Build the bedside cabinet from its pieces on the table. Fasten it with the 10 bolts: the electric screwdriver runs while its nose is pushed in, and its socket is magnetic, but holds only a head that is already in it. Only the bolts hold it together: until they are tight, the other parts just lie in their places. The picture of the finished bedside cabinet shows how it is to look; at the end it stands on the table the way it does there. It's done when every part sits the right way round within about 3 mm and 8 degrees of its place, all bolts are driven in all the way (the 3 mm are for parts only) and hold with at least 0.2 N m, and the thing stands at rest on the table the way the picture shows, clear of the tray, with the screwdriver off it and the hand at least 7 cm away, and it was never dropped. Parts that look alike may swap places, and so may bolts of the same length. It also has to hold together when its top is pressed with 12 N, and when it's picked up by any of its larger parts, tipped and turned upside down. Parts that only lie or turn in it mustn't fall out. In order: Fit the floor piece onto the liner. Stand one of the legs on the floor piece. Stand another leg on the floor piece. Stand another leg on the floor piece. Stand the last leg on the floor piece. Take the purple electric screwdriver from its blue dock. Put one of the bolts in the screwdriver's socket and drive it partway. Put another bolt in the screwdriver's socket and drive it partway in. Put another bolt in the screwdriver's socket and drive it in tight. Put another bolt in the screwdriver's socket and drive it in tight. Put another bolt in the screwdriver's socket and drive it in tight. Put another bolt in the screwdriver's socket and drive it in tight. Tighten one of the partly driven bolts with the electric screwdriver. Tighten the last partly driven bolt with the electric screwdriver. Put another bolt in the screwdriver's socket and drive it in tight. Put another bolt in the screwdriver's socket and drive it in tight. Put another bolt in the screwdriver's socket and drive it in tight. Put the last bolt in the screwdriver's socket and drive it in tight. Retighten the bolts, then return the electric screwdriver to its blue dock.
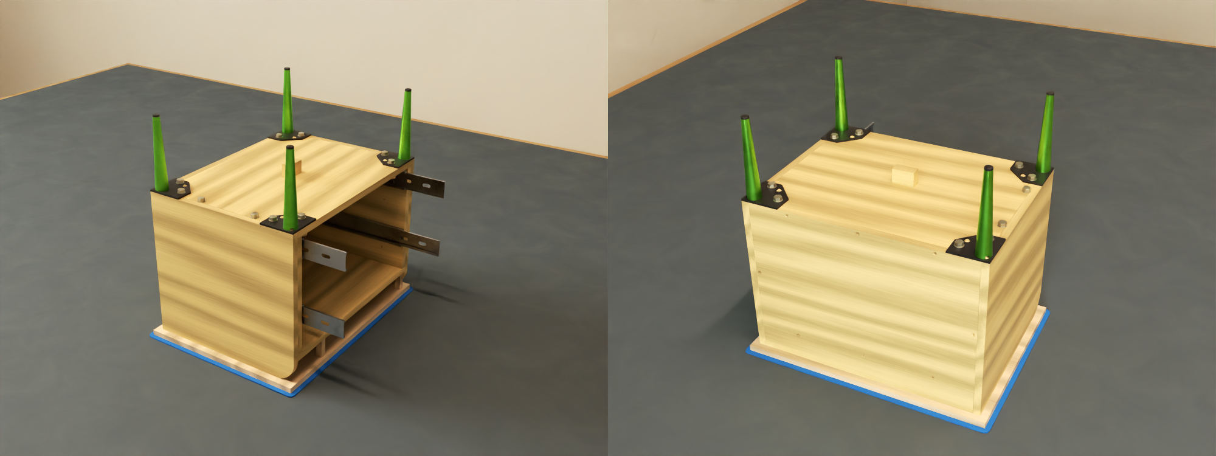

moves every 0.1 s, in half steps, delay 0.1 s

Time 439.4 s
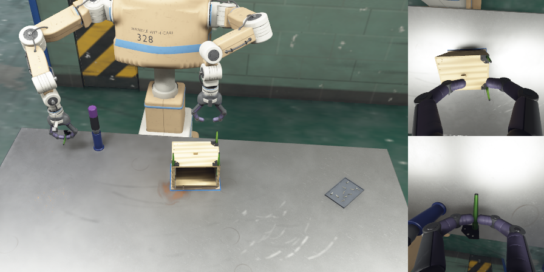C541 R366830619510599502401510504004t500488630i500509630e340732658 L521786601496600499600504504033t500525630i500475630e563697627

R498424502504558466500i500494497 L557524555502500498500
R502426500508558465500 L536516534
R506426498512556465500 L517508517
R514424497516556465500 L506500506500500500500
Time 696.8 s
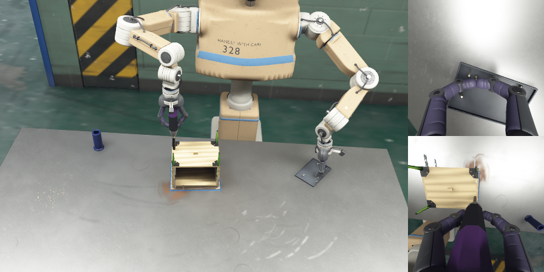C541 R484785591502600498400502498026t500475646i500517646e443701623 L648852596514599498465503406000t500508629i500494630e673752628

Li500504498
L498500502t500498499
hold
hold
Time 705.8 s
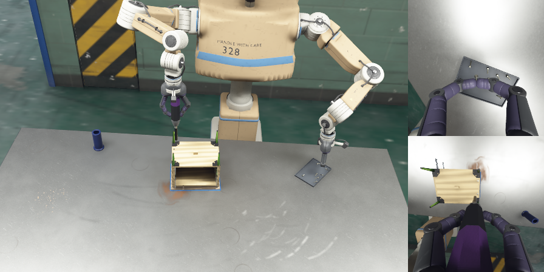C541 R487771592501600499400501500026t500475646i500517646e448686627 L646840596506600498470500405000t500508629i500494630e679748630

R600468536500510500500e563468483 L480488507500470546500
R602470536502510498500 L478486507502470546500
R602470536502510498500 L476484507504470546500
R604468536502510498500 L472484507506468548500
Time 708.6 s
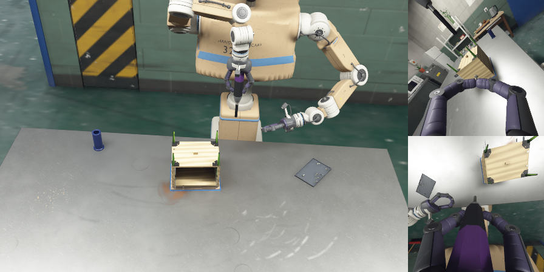C541 R546756611501600499402501521026t500475646i500517646e492672623 L572806614405516474488557581000t500507629i500494630e676773667

L443476514553480534500
L448480512545482532500
L452482508535484527500
L448480502529486523500
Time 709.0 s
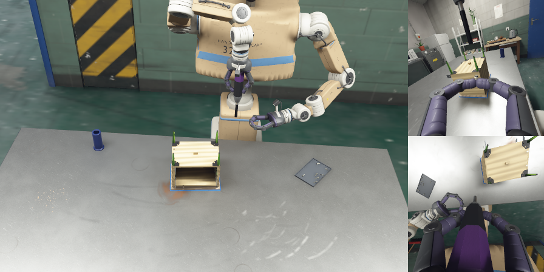C541 R546756611501600499402501521026t500475646i500517646e492673623 L561801615406505465466517593000t500507629i500495630e666781675

L440478491517492513500
L433478481508498506500
L443472480
R498496502 L461468488t500498499
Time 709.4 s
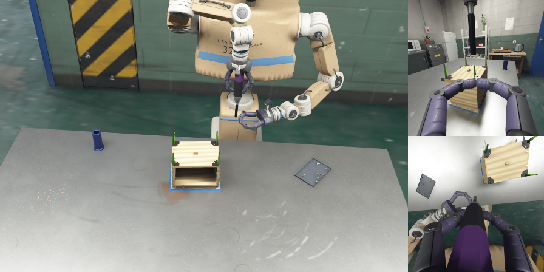C541 R546756611501600499402501521026t500475646i500517646e492673623 L549796612409500459459500591000t500507629i500495630e655786676

L482476497
hold
hold
hold
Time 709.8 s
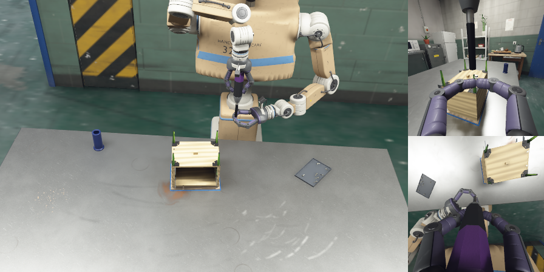C541 R546756611501600499402501521026t500475646i500517646e492673623 L544792611408500460460499592000t500507629i500495630e651788674

hold
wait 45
L500494500500504500500
L502490496500508500500
L504488494498510500500
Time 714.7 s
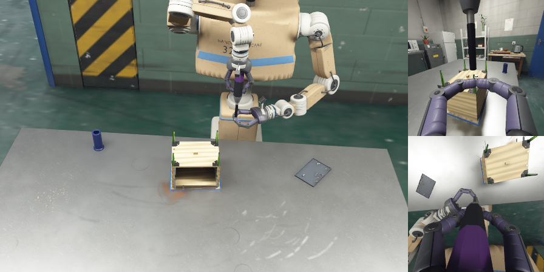C541 R546756611501600499402501521026t500475646i500517646e492673623 L545792610408500461461499592000t500507629i500495630e652788673

L502488498498508500500
L500490502
L500490502
hold
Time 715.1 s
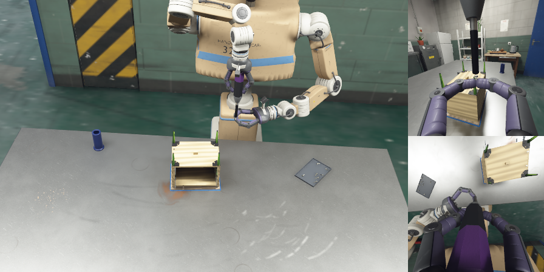C541 R546756611501600499402501521026t500475646i500517646e492673623 L545790610406500465465500594000t500507629i500495630e653787670

L498494502500498500500
hold
L498496502500498500500
L498496502500498500500
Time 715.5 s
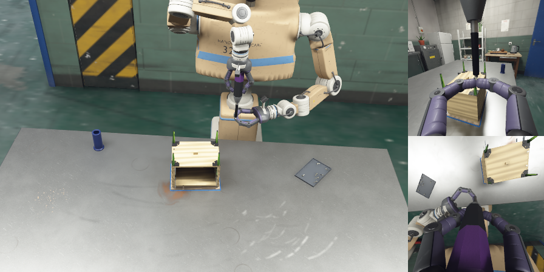C541 R546756611501600499402501521026t500475646i500517646e492673623 L545790610407500464464500593000t500507629i500495630e653787670

hold
L498496502500498500500
hold
L500496502500498500500
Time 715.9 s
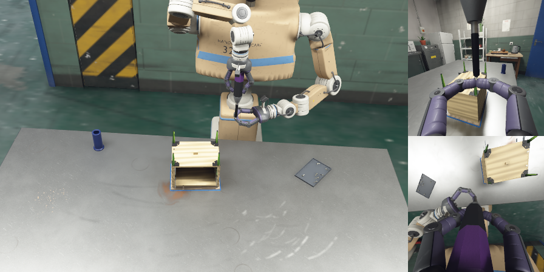C541 R546756611501600499402501521026t500475646i500517646e492673623 L545789609407500463463499593000t500507629i500495630e653787671

L500496504500496500500
hold
L498496502
L498496500500498500500
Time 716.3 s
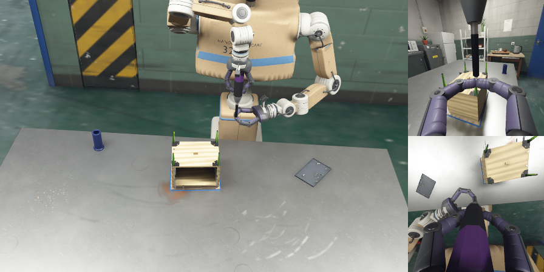C541 R546756611501600499402501521026t500475646i500517646e492673623 L545789610408500461461499592000t500507629i500495630e653787672

L498496502
L498496504500498500500
L498496502498498500500
L498496502500496500500
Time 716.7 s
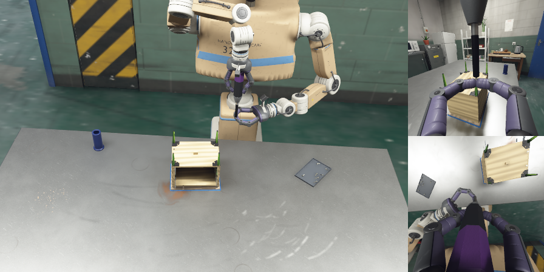C541 R546756611501600499402501521026t500475646i500517646e492673623 L545789609408500460460499592000t500507629i500494630e652787673

hold
L498496502500498500500
L498496502
L498496502500498500500
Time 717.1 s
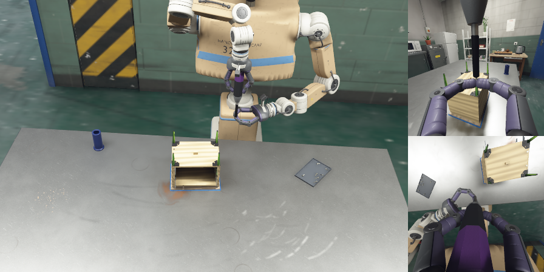C541 R546756611501600499402501521026t500475645i500517646e492672623 L545789609409500459459499591000t500507629i500494630e652787674

L498496502500496500500
hold
hold
L500498504500498498500
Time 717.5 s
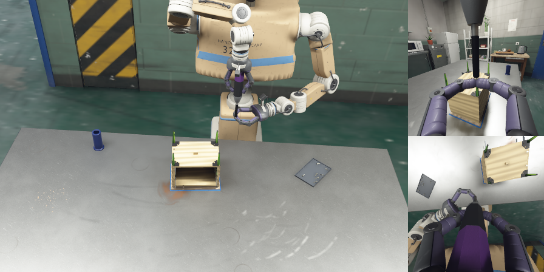C541 R546756611501600499402501521026t500475645i500517646e492672623 L545788609410500457457499590000t500507629i500494630e651788675

hold
L498502502500502500500
L498506502498506500500
L500514502500508500500
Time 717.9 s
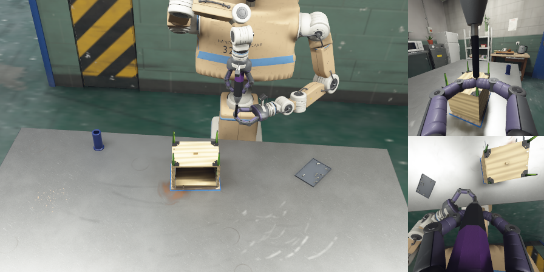C541 R546756611501600499402501521026t500475646i500517646e492673623 L545789609410500457457499590000t500507629i500494630e651788675

L500522502500506500500
L498518502
L498508502t500498499i500504498
hold
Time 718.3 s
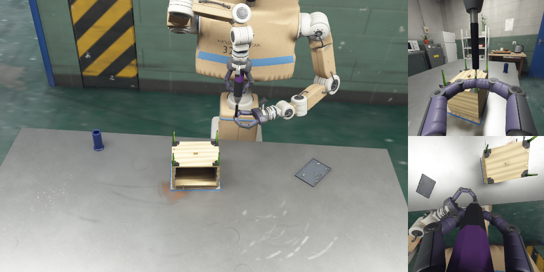C541 R546756611501600499402501521026t500475645i500517646e492673623 L545793609408500460460499592000t500507629i500495630e652787673

hold
Le473508521
hold
hold
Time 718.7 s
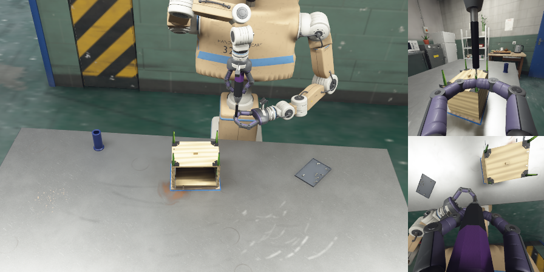C541 R546756611501600499402501521026t500475645i500517646e492673623 L545793609408500460460499592000t500507629i500495630e650788675

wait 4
Rt500527489
hold
hold
hold
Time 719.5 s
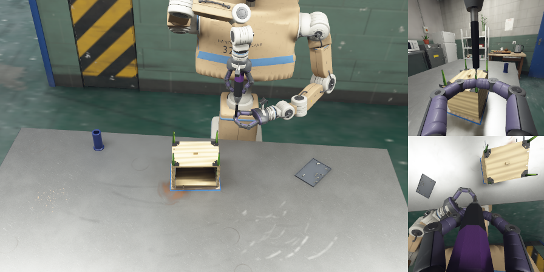C541 R546756611501600499402501521026t500475646i500517646e492673622 L545793609408500460460499592000t500507629i500495630e649788676

hold
hold
hold
hold
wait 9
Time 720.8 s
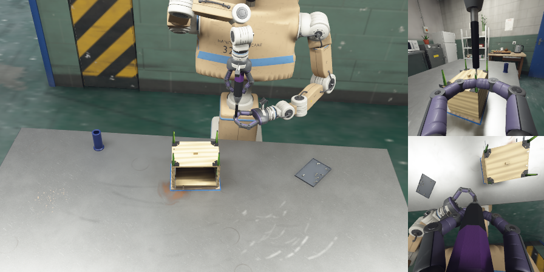C541 R546756611501600499402501521026t500475646i500517646e492673622 L545793609408500460460499592000t500507629i500495630e649788676

hold
hold
hold
hold
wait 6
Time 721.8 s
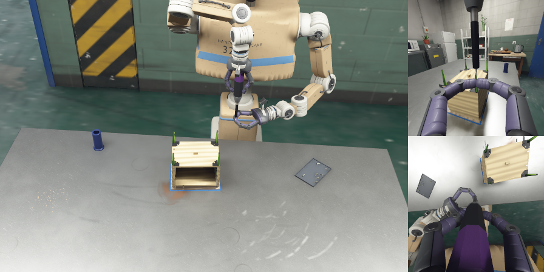C541 R546756611501600499402501521026t500475646i500517646e492673622 L545793609408500460460499592000t500507629i500495630e649788676

hold
hold
hold
hold
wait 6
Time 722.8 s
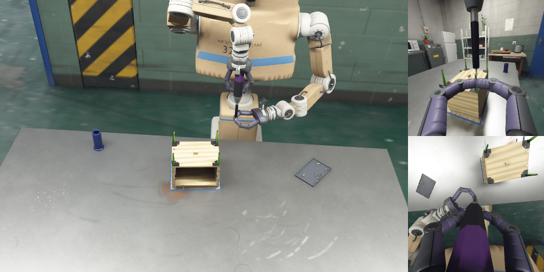C541 R546756611501600499402501521026t500475646i500517646e492673622 L545793609408500460460499592000t500507629i500495630e649788676

hold
hold
hold
hold
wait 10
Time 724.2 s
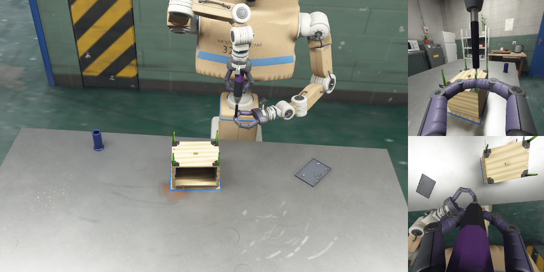C541 R546756611501600499402501521026t500475646i500517646e492673622 L545793609408500460460499592000t500507629i500495630e649788676

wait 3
R492490498500504500500e496492506 L514502509i500502498
R482484491500508500500e489482512 L537506518t500501500i500499500
R457484478500516500500 L567512521t500505501i500494501
R430492463500526500500 L587516518t500503501i500496501
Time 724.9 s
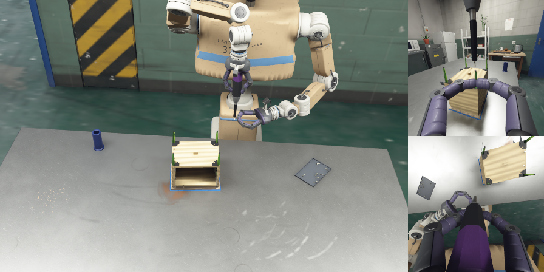C541 R544755610501600499403501524026t500475646i500517646e491671624 L550794611408500460460499592000t500507629i500495630e652787678

R414500452500534500500 L596526504t500505501i500493501
R406502446500536500500 L600536490t500502500i500497500
R404504448500536500500e442504506 L601542478498502500500t500504500i500495500
R406504448500538500500e451496514 L601542474496502496500i500497500
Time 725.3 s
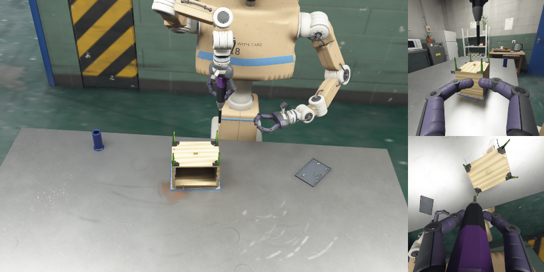C541 R527755599501600500411501546026t500475646i500517646e479672623 L571800611408501460460499592007t500512630i500488631e664781681

R408500450498538502500 L589536472479510483500
R406498448498538502500 L577530477457520466500
R406500448498536500500 L563522479438528457500
R404504446500536500500 L559520481428530453500
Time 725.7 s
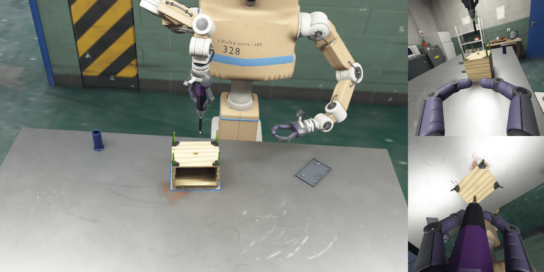C541 R509757588501600500427501568026t500475646i500517646e469673625 L588808607405508468471524593012t500515630i500486631e674774673

R410510450500536502500 L555518484424530457500
R416520453498536502500 L557518484420532459500
R436534465498534500500 L557518484418532463500
R455546476498532500500 L557518482419532467500
